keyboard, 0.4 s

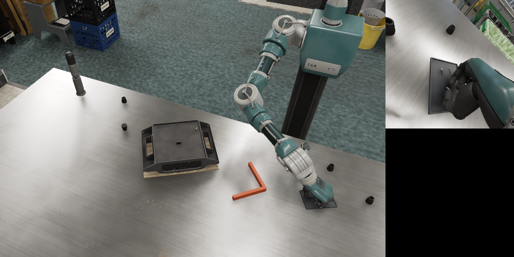R 448 1008 636, 1 100 1, 93 -1 -36, 4, tips 18 33 106, 18 61 107, 6 43 74, -10 40 66, -21 39 59. Base. Camera 1010, 0 71 70, 100 -1 0

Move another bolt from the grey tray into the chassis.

> f3 x2 thumb 0 2 0 index 0 -1 0
